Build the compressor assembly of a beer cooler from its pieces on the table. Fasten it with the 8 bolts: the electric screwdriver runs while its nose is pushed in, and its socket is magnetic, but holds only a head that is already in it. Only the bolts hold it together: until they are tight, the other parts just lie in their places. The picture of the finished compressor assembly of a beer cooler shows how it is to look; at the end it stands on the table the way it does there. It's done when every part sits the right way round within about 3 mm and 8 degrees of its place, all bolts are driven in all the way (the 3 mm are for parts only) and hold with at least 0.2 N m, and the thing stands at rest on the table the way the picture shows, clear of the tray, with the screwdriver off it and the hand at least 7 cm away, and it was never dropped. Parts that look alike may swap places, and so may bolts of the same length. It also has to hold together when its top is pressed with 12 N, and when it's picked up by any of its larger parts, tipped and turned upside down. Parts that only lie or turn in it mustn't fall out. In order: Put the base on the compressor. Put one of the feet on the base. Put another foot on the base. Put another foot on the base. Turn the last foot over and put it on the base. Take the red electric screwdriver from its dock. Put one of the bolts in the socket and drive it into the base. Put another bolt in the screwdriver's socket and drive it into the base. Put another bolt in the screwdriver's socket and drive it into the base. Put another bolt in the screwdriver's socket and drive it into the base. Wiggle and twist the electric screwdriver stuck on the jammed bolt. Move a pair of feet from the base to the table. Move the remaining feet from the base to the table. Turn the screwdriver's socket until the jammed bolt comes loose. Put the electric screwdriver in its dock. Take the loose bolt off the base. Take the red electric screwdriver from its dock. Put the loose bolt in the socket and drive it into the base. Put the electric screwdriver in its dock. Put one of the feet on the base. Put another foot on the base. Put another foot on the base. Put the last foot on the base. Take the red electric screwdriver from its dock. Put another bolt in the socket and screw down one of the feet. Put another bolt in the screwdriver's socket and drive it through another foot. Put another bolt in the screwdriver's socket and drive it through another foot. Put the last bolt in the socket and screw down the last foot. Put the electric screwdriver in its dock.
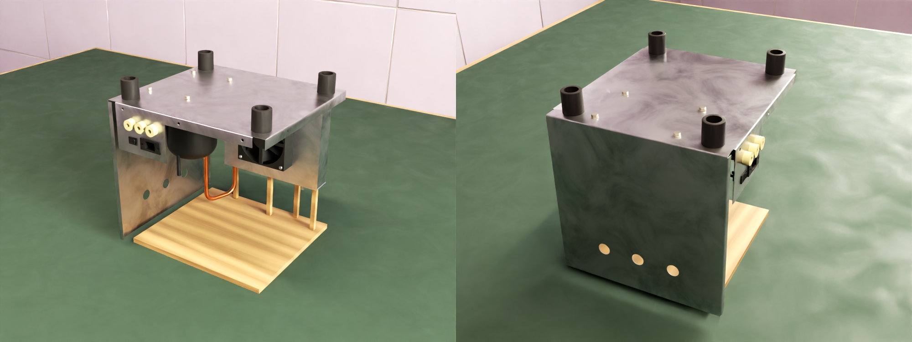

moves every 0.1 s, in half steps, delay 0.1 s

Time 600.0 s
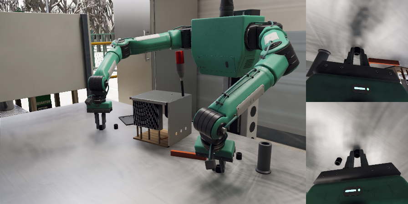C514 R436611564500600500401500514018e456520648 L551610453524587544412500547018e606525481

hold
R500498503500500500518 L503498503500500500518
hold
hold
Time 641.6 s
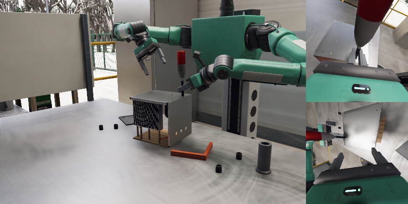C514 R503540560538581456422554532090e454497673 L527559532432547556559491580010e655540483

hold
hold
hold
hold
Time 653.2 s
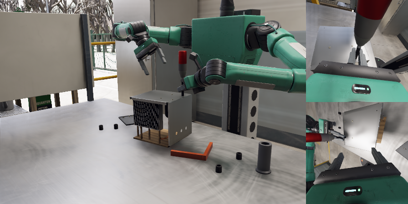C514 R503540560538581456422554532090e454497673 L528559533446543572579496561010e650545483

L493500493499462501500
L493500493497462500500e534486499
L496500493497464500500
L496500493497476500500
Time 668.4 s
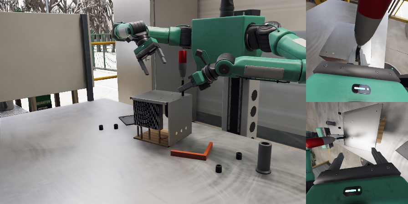C514 R503540560538581456422554532090e454497673 L528560532427551545556507583010e657537482

hold
hold
hold
hold
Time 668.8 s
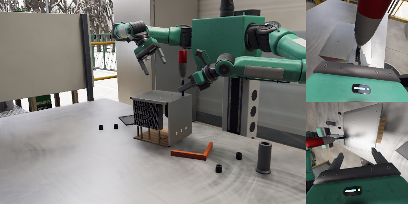C514 R503540560538581456422554532090e454497673 L528560532427551546556506583010e657538482

hold
hold
hold
hold
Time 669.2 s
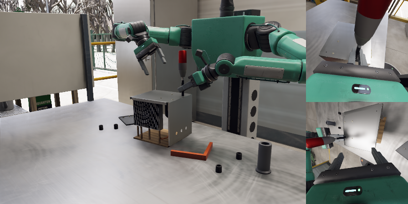C514 R503540560538581456422554532090e454497673 L528560532427551545556507583010e657537482

L499498501501500501514
hold
hold
hold
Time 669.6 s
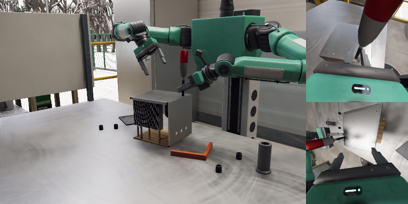C514 R503540560538581456422554532090e454497673 L527560532427550546556506583024e657538482

hold
L503500503499510499500
L504500504497524497500
L504500504497532497500
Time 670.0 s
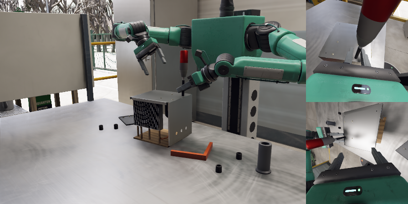C514 R503540560538581456422554532090e454497673 L527560532431552551562506578024e655538482

L504498504500536497500
L503498506500536497500
L504498504500536497500
L505498506500536497500
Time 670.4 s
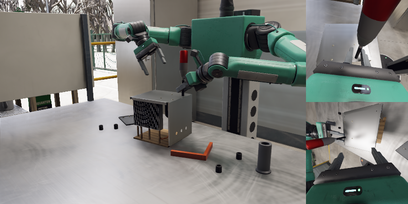C514 R503540560538581456422554532090e454497673 L528560533448553567581505559024e648541481

L505498506497536497500
L504498504497536497500
L505498503500536497500
L505498503500536497500
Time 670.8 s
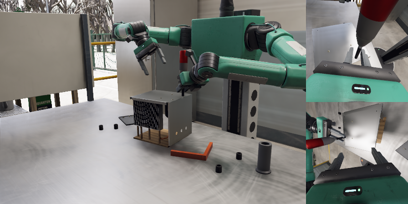C514 R503540560538581456422554532090e454497673 L529560534469554578594504534024e638542481

L505500503497536497500
L505500503497536497500
L505498503499536496500
L507498505499536496500
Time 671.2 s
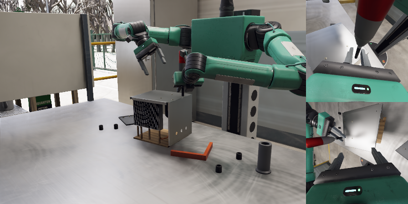C514 R503540560538581456422554532090e454497673 L530560534493555583600502508024e626542482

L505498503497536497500
L504498502499526499500
hold
hold
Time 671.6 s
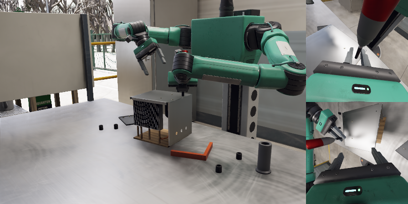C514 R503541560538581456422554532090e454497673 L530560534509556583599500489024e618541483

L503498503500500500476
hold
hold
hold
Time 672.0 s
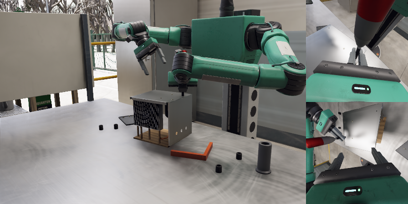C514 R503540560538581456422554532090e454497673 L531560534509556583599500489009e618541483

hold
hold
hold
L499498501500490500500
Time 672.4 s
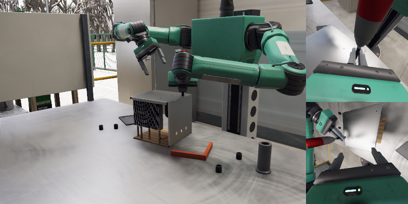C514 R503540560538581456422554532090e454497673 L531560534509556582599500489009e618541483

L499498501500476500500
L496498501500466500500
L496498501501464499500
L496498501501464499500
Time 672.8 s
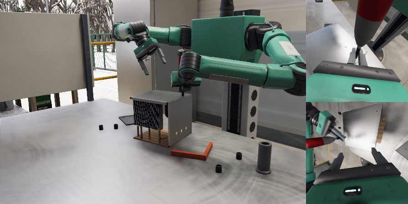C514 R503540560538581456422554532090e454497673 L530560534491556582599500511010e627542481

L497500500501464499500
L497498500501464499500
L497498500500464500500
L497498500500464497500
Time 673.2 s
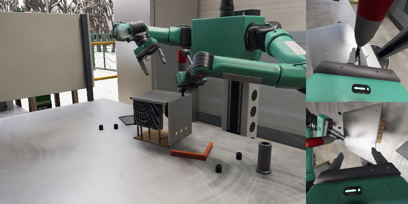C514 R503540560538581456422554532090e454497673 L529560534469556577593501537010e638541481

L496498498500464497500
L496500498501464499500
L496500498501464499500
L496500498501464499500
